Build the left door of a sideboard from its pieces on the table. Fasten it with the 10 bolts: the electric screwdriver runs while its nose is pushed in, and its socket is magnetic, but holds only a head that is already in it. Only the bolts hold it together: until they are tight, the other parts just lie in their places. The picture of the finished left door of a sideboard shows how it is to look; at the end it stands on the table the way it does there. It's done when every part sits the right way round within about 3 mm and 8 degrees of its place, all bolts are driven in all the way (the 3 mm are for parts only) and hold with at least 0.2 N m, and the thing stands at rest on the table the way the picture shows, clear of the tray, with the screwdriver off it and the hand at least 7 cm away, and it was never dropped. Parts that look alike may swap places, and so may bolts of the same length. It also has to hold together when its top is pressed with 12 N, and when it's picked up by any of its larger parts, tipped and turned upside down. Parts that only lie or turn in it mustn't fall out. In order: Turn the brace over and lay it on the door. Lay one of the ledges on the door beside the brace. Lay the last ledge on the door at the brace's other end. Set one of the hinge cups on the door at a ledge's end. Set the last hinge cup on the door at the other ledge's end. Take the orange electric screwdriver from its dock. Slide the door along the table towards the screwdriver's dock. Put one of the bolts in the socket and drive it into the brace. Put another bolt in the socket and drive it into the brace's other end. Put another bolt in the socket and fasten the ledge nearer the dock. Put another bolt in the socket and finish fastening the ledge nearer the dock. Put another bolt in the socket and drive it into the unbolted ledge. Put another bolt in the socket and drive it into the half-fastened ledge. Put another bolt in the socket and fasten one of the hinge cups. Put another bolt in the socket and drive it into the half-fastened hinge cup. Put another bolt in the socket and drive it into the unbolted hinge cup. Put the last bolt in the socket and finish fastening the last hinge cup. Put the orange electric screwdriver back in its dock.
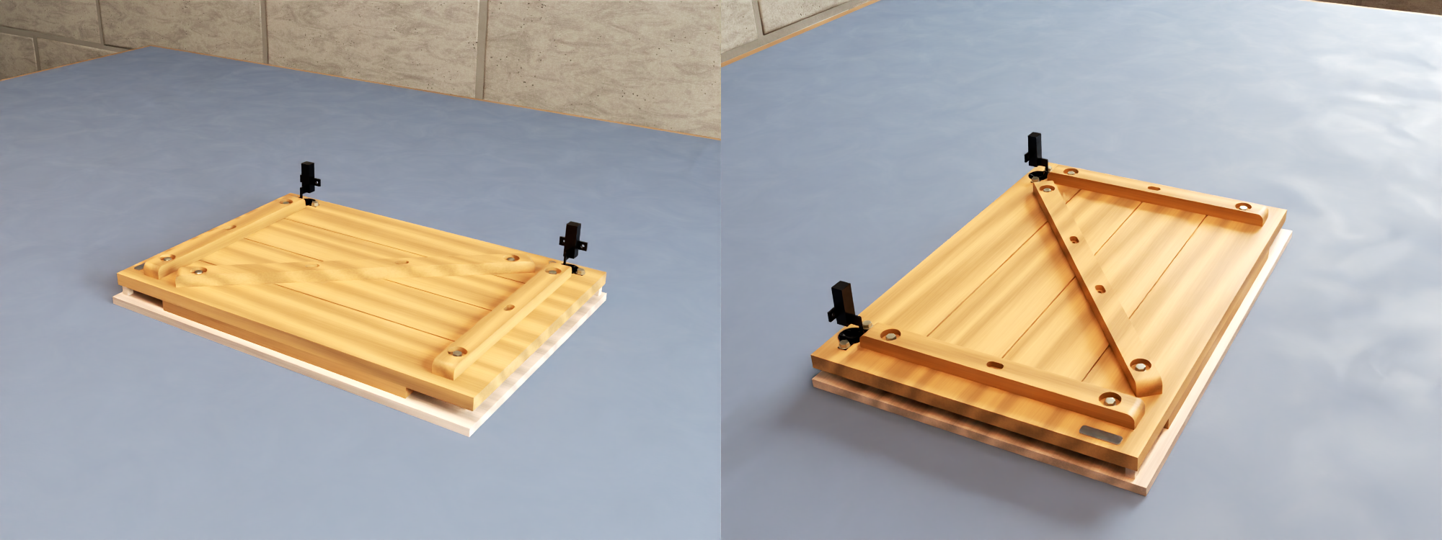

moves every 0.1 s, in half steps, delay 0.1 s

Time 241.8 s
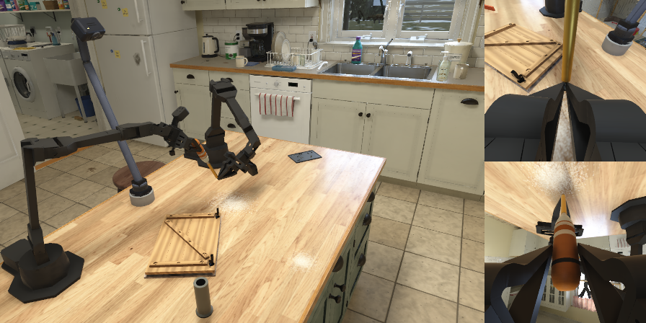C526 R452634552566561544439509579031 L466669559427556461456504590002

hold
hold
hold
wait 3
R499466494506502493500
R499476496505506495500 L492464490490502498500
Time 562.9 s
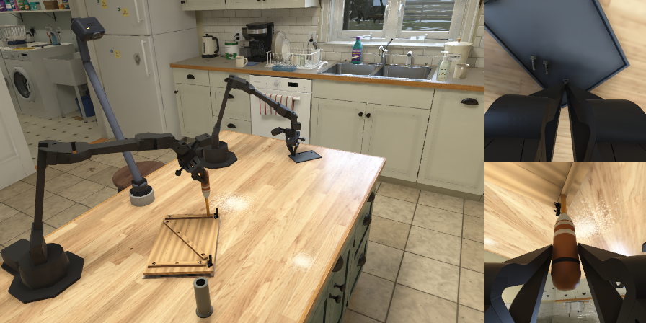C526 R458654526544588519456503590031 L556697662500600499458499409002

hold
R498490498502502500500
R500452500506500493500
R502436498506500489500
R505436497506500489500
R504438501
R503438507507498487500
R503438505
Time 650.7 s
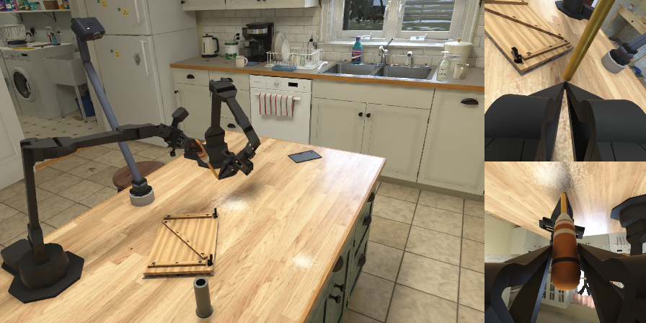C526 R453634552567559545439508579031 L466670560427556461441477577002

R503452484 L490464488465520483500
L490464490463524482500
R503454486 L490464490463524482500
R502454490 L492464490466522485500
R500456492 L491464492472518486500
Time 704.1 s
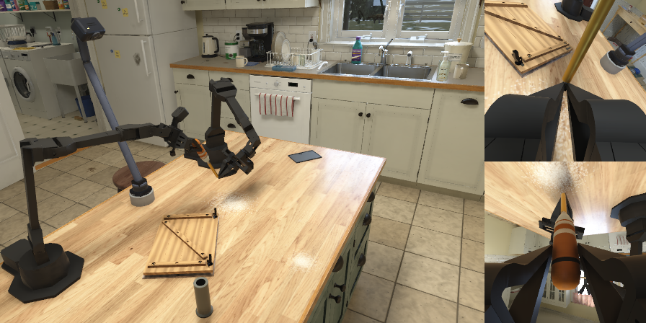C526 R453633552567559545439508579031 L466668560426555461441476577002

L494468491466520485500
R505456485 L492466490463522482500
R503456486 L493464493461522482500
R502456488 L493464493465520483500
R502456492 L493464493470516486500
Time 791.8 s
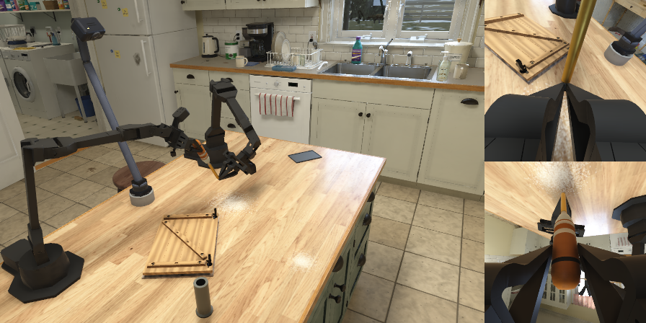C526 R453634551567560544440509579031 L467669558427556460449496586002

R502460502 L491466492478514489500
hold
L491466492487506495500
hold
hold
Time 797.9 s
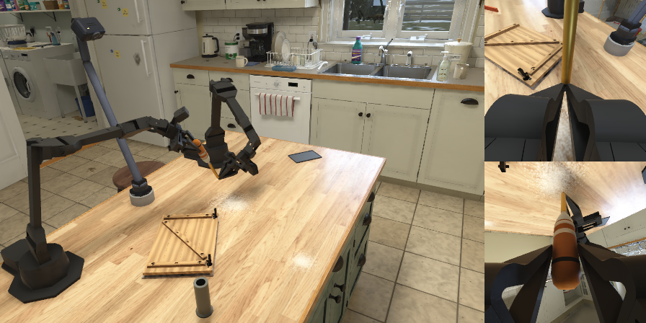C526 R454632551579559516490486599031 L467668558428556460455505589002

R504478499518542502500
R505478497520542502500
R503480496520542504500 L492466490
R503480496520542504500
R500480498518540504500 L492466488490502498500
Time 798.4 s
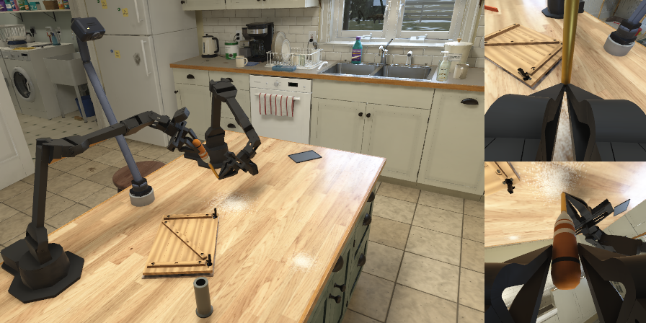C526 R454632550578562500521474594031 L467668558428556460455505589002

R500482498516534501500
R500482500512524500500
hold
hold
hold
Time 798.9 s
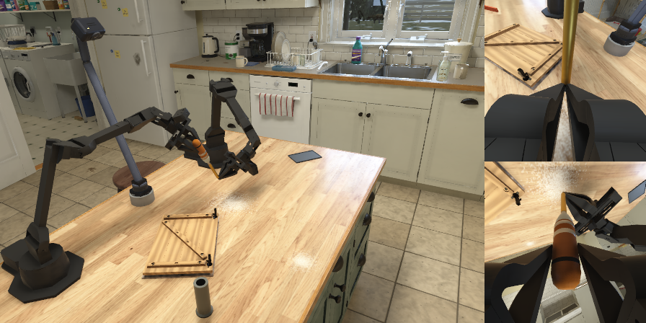C526 R454632550576565491536470588031 L467668558428556460455505589002

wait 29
R500482500
L494468491
hold
hold
hold
L494468491492500498514
L496470491
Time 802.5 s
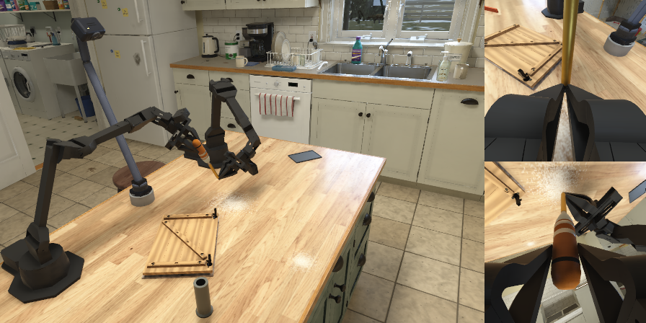C526 R454632550576565491536470588031 L467668558428556460455506589003

L498472491
hold
L501476494
L506488501496500499500
L513504509498500500500
L523512515500500500500
L529516518
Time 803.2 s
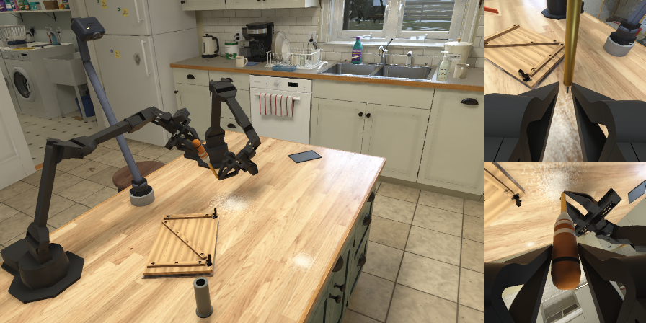C526 R453632550576565491536469588031 L467668558428556460455506589016

L527512516
L520506510
hold
hold
L502496502
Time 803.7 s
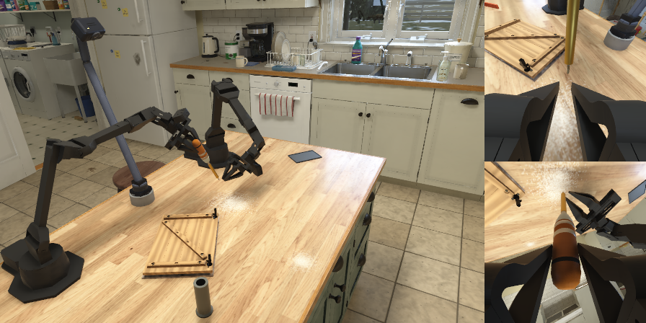C526 R453632550576565491536469588031 L472671561428556460455506589016

hold
hold
hold
hold
hold
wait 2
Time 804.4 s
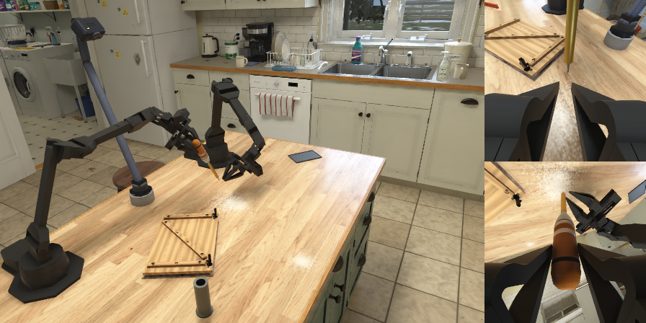C526 R453632550576565491536469588031 L472671561428556460455506589016

hold
hold
hold
hold
hold
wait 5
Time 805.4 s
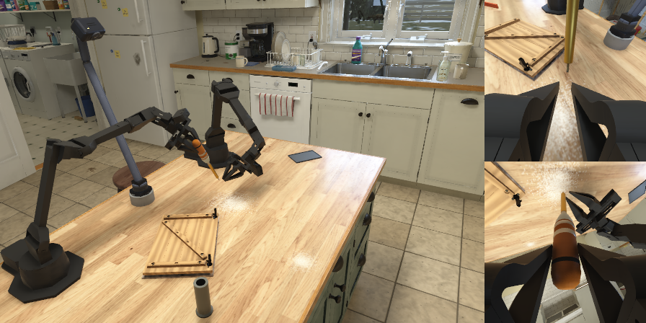C526 R453632550575565491536470588031 L472671561428556460455505589016

hold
hold
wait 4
R511476486498498500500 L508484502493504494500
R520470471493498507500 L515472505487510485500
R528448440492496509500 L524464513479522471500
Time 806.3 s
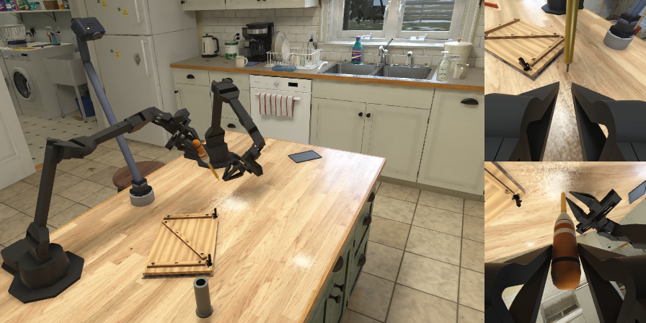C526 R454633550575566491536472589031 L472672562428557461456506590016

R533424409494498507500 L528452522472534458500
R531434380494496509500 L524444531466548444500
R522448360491494513500 L520442541464558438500
R513454354491492514500 L519444549465566434500
R513460356491490514500 L517448557466568434500
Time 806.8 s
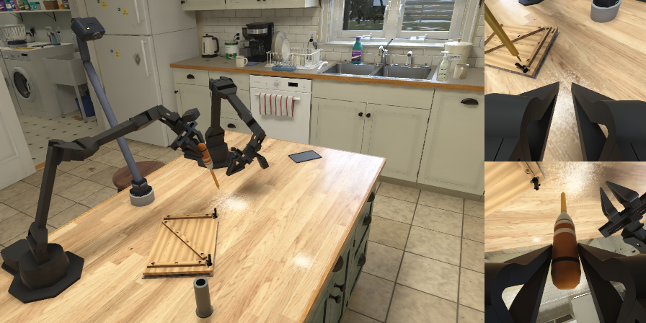C526 R460631531566574486534487593031 L476667568437572470490530595016

R515458364494488511500 L521450559469568432500
R517456369496488509500 L523450560469568432500
R516456371499486506500 L521452559471568433500
R514458372501486504500 L519452555473568431500
R510456369502486502500 L520452553477566432500
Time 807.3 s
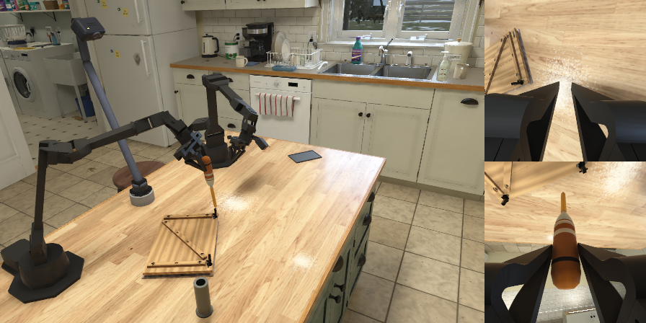C526 R465632504555582486525500597031 L480660580463590479551539577016

R509456367502486502500 L522452553479566432500
R506456362500486500500 L521454549483562435500
R502458362500486498500 L520458543486556440500
R498460369501486496500 L516466534490546451500
R496462381503486495500 L511472525492536460500
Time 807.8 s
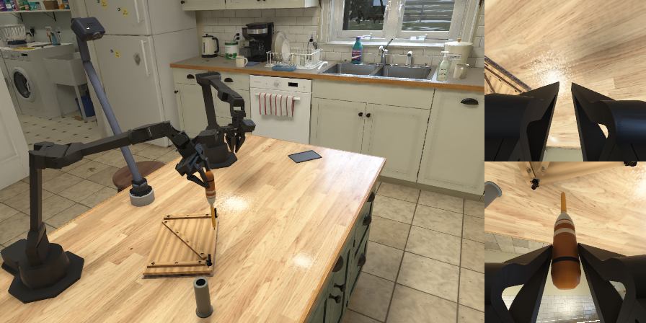C526 R468633477549586490514504599031 L484653590495598479591513540016

R495466405504488493500 L507480516494524470500
R496468428502490490500 L502484509494516480500
R497470456502492488500 L501486504494510489500
R496468481
R495466495500496488500 L500488500
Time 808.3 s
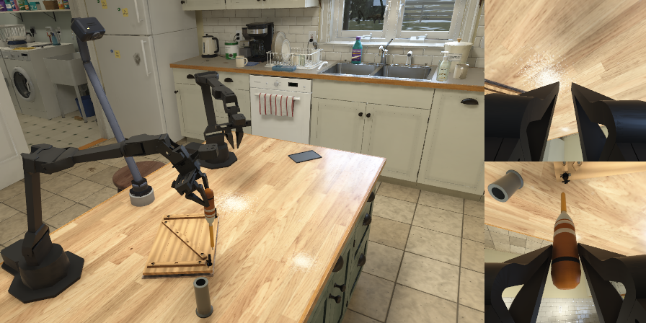C526 R468635460548587494506503600031 L485652593507597477596499526016

hold
hold
hold
hold
hold
hold
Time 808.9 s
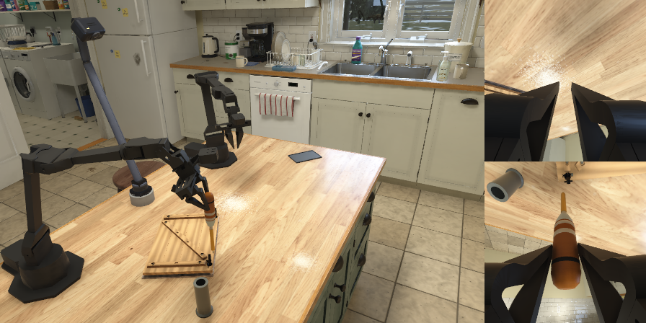C526 R468637459548587495505503600031 L485651593507597477597499526016

hold
hold
hold
hold
hold
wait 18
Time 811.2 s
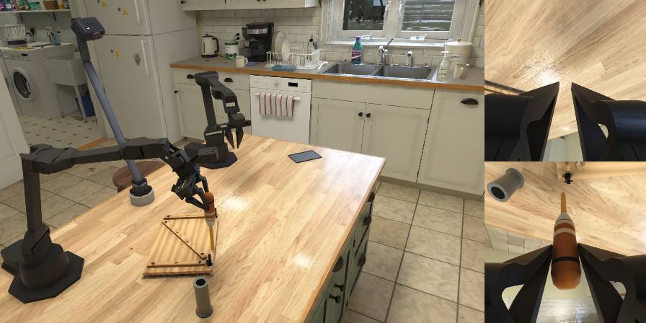C526 R468637459548587495505503600031 L485652593507597477597499526016

hold
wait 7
R495450497
R495440485
R493442474500500488500
R488456467500500488500
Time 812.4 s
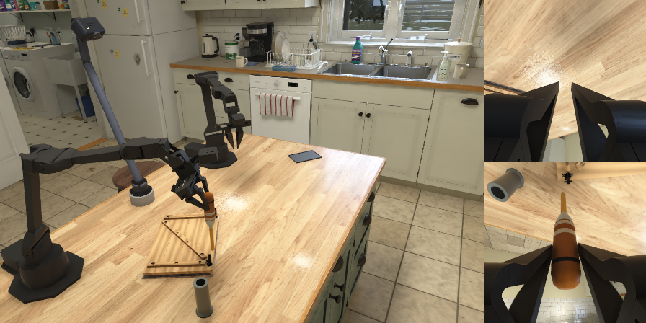C526 R468636459548587495504503600031 L485652593507597477597499526016

R485478472
R482494490
R484502507
R488496518
R490488520
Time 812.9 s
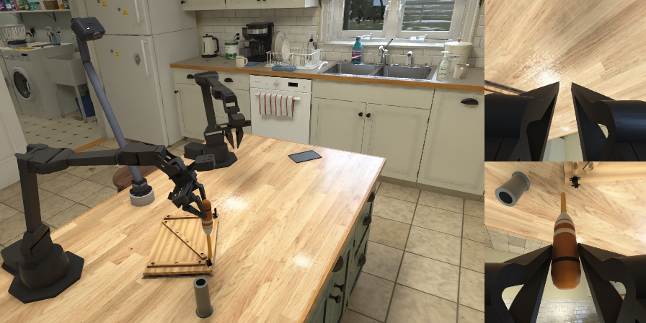C526 R466642455549587495505503600031 L485652593507597477597499526016

R490480518
R491476514
R494472511500500490500
R494468507
R495466505
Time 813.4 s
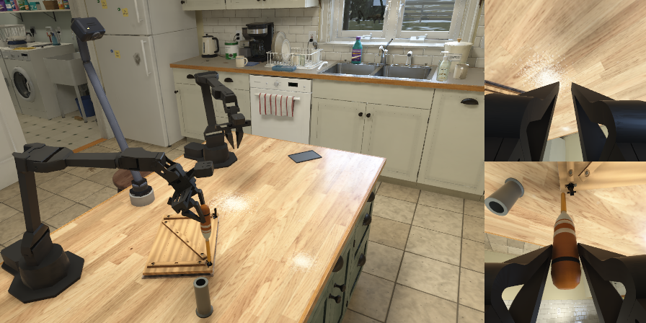C526 R465646458548587496504502600031 L485652593507597477597499526016

R495464503
hold
hold
R497458504
hold
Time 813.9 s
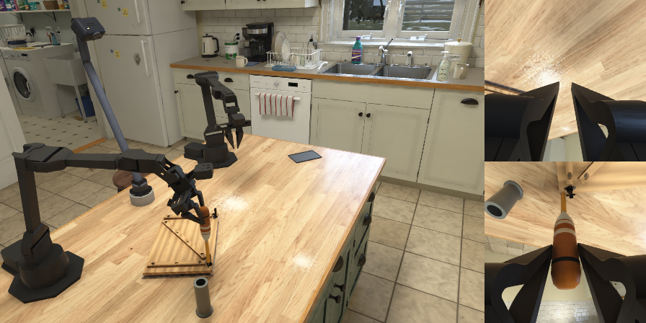C526 R464648458548587496505502600031 L485652593507597477597499526016

hold
hold
R500456502
hold
hold
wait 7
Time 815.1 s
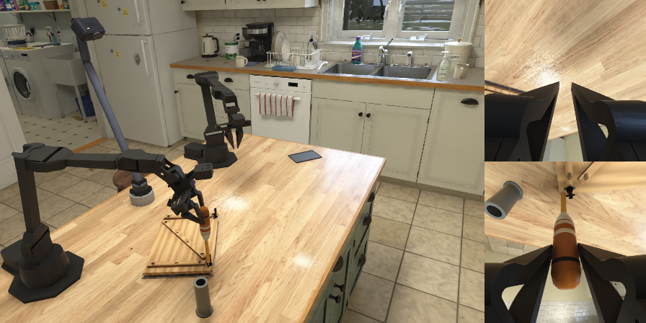C526 R464648459548587496504502600031 L485652593507597477597499526016

hold
hold
hold
L500488498
hold
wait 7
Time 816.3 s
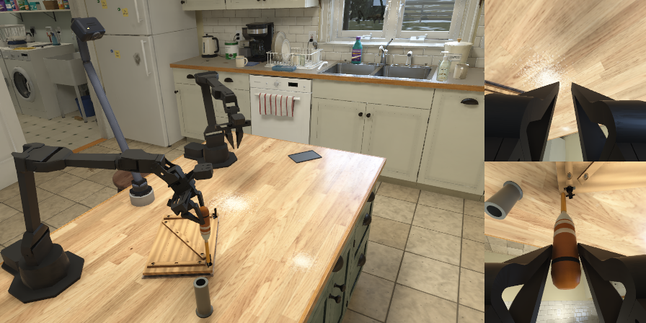C526 R464648459548587496504502600031 L485652593507597477597499526016

hold
hold
hold
hold
hold
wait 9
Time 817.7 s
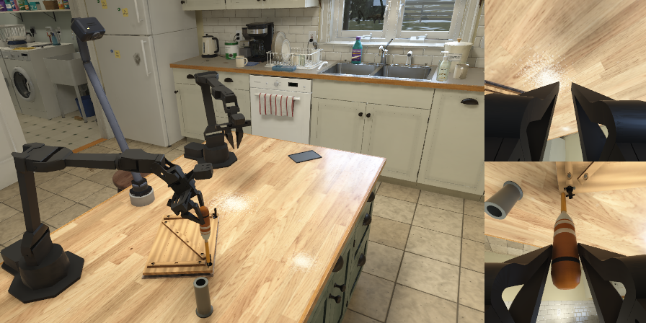C526 R464648459548587496504502600031 L485652593507597477597499526016

hold
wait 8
R500458502
R497462505
R496466507
R494466509
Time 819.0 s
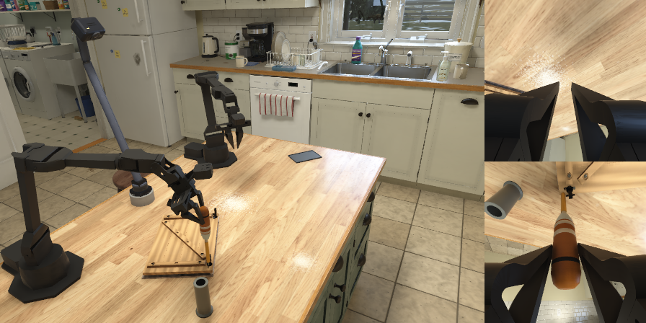C526 R464648459548587496505502600031 L485652593507597477597499526016

R494464509
R494464507
hold
R499464504
hold
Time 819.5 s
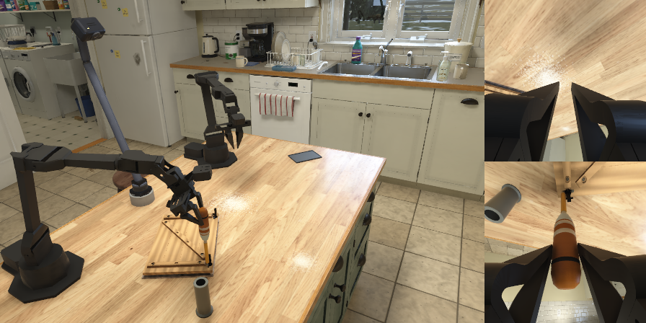C526 R463649460548587496505502600031 L485652593507597477597499526016

R500464502
R500466502
R499466504
R499466504
R501468504
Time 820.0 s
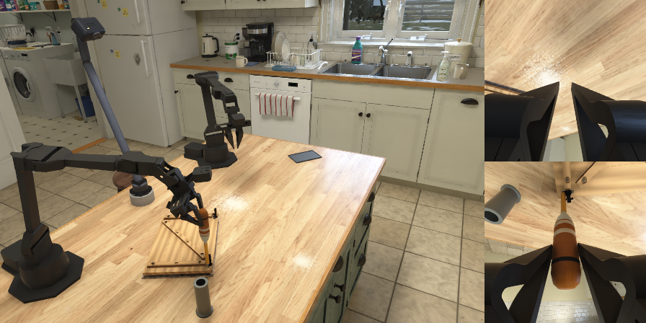C526 R463650460548587496505502600031 L485652593507597477597499526016

R501470504
R502470502
R500470502
R500472502
R500472500
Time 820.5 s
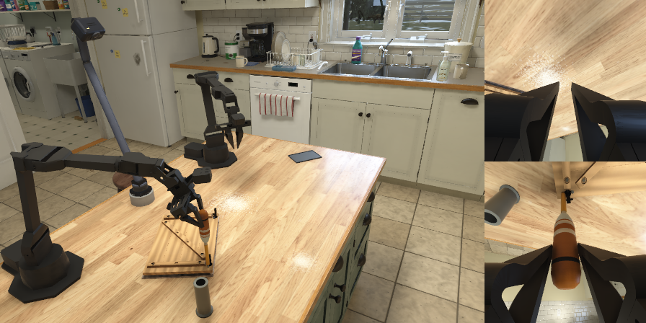C526 R463651460549587496505502600031 L485652593507597477597499526016

R500470500
hold
hold
R500466500
hold
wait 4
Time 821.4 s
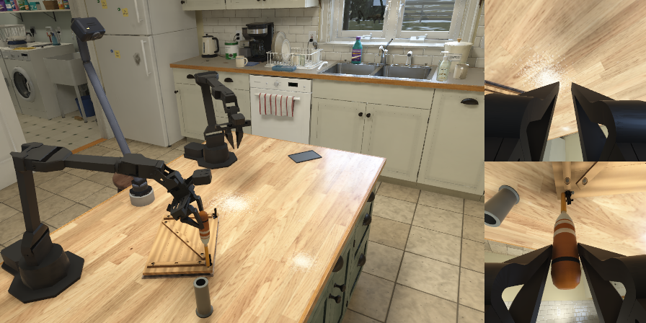C526 R463652460549587496504502600031 L485652593507597477597499526016

R500472500
R502482502501500496500
R502492502500500498500
R501498504502500500500
R499504504502500502500
R499508504
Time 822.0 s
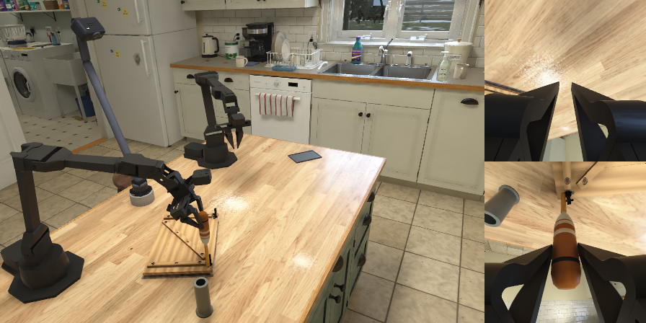C526 R463653460549587496504502600031 L485652593507597477597499526016

R499508504501500504500
hold
hold
hold
R497506504
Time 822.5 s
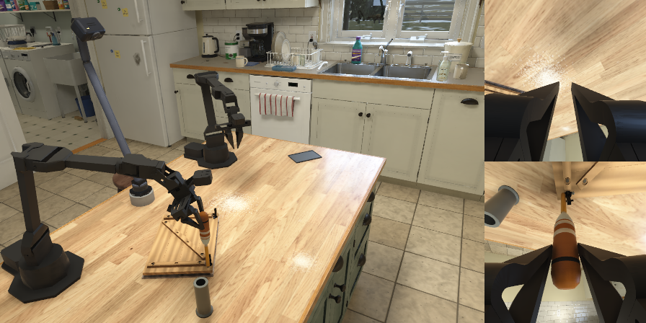C526 R463653460549587496504502600031 L485652593507597477597499526016

hold
hold
hold
hold
R497508504
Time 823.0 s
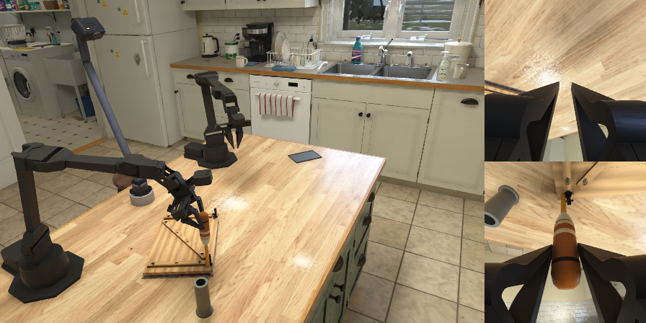C526 R463653460549587496504502600031 L485652593507597477597499526016

hold
hold
hold
hold
R499508504
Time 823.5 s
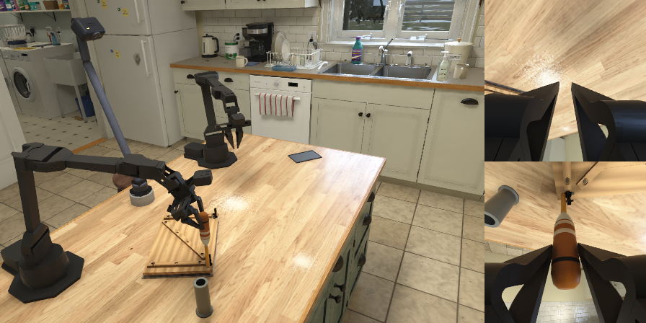C526 R463653460549587496504502600031 L485652593507597477597499526016

hold
hold
hold
R499496504500500500500
R499474506501500494500
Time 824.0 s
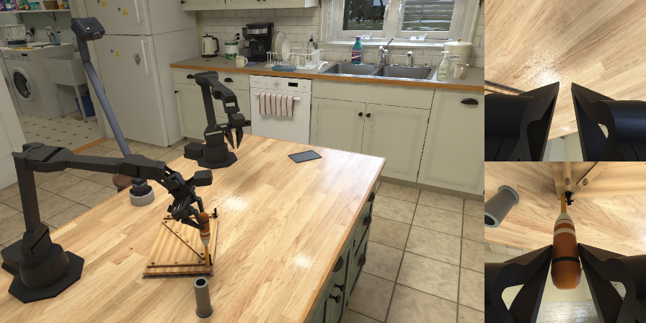C526 R463653460548587496504502600031 L485652593507597477597499526016

R499462506500500490500
hold
hold
R501464506
hold
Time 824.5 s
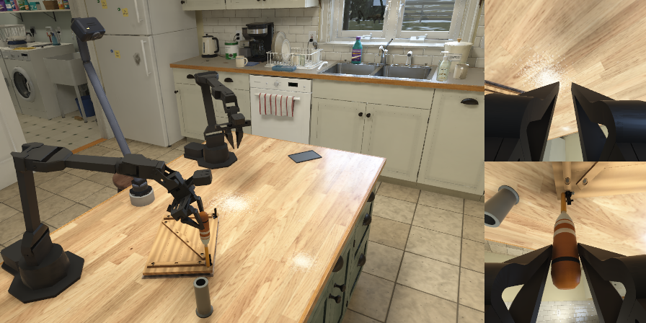C526 R463653460549587496504502600031 L485652593507597477597499526016

hold
hold
hold
hold
R501466504
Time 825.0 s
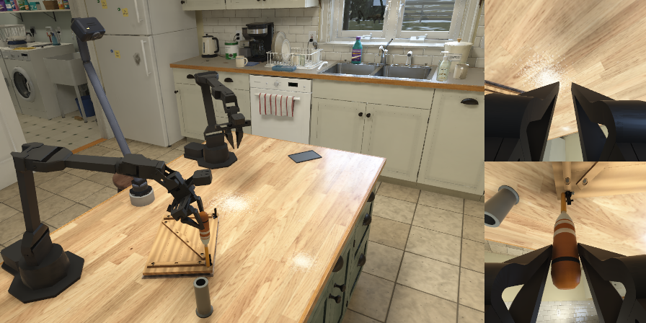C526 R463653460549587496504502600031 L485652593507597477597499526016

R501476504501500494500
R501488504500500498500
R501494504500500500500
R499498506
R499504506502500502500
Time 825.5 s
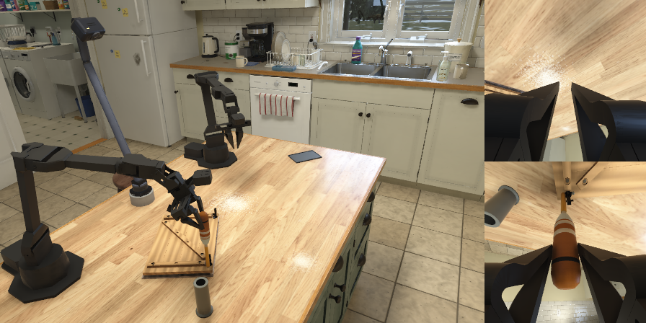C526 R463653460549587496504503600031 L485652593507597477597499526016

R499506506501500504500
R497508505
R497506505
R497506504
hold
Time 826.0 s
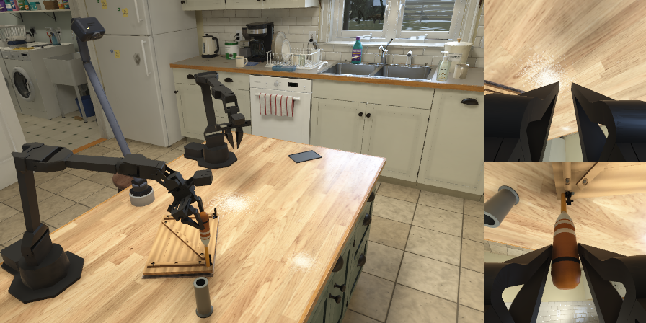C526 R463653460548587496504503600031 L485652593507597477597499526016

hold
R498506502
hold
R497506504
hold
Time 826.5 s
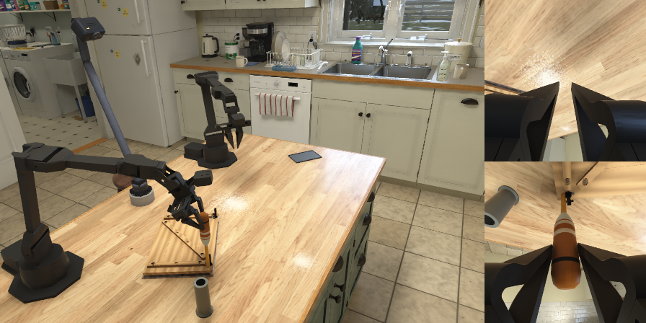C526 R463653460548587496504503600031 L485652593507597477597499526016

hold
R497506504
hold
R497508504
hold
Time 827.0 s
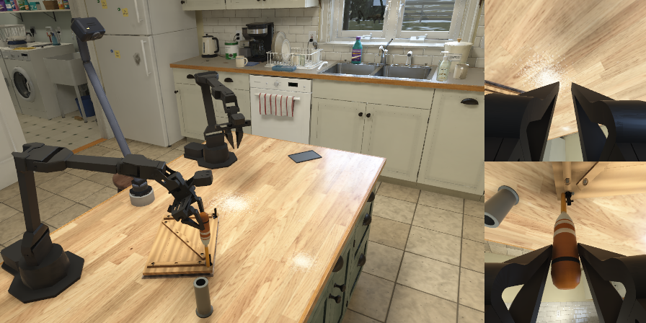C526 R463654460548587496504503600031 L485652593507597477597499526016

hold
hold
R497508504
R499504504
R498484502501500496500
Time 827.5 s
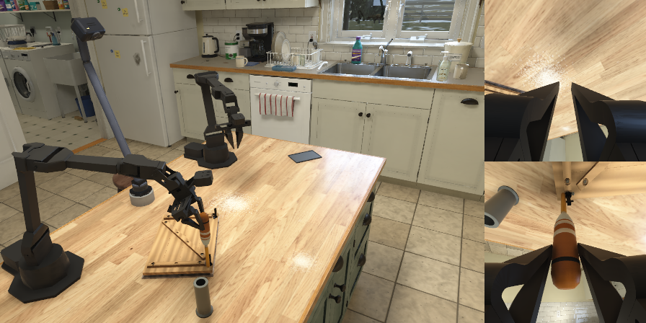C526 R463654460548588496504503600031 L485652593507597477597499526016

R498464502500500492500
R498460502500500490500
hold
hold
hold
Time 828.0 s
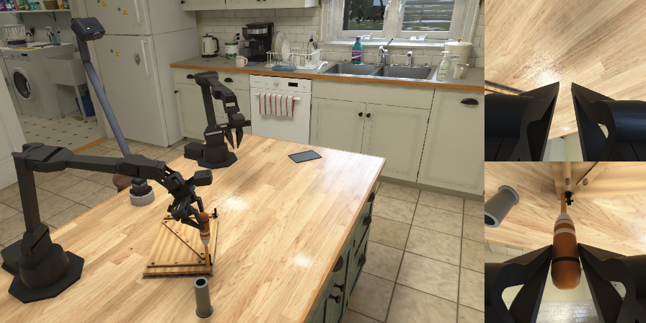C526 R463653460549587496504503600031 L485652593507597477597499526016

hold
hold
hold
hold
hold
